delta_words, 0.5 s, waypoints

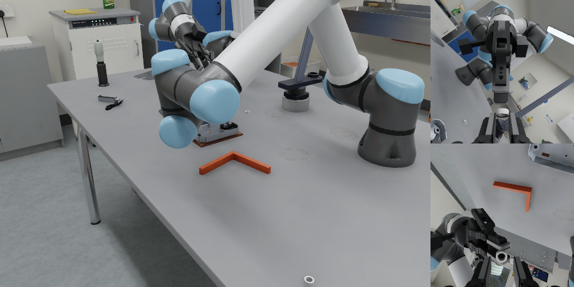R -37 262 1049, 35 46 -82, 76 37 53, 28. L -20 289 986, 22 -11 97, 54 -81 -22, 15. Camera 498, 0 44 90, 100 1 0

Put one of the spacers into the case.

R right 7 down 8 near 19 close 3 L close 8
